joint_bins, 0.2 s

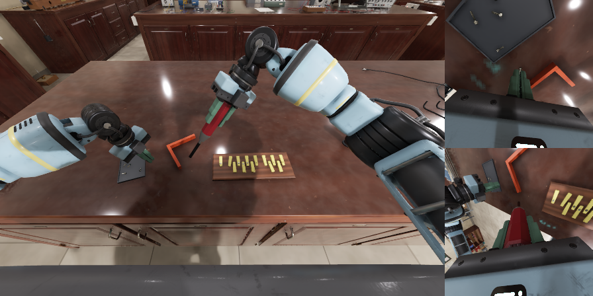R joints 110 15 -65 72 -76 88 35, 552 20 222, -22 55 -81, 30 -75 -59, 33. L joints 94 54 -71 99 -99 78 102, 537 271 53, 9 -22 -97, 86 -47 19, 2. Torso joints 374. Base. Head 0 50. Camera 203 0 511, 64 0 -77, 0 -100 0

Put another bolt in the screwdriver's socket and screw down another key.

129 128 128 128 128 128 128 0 129 132 123 136 133 113 81 0 127 128 128 128 128 128
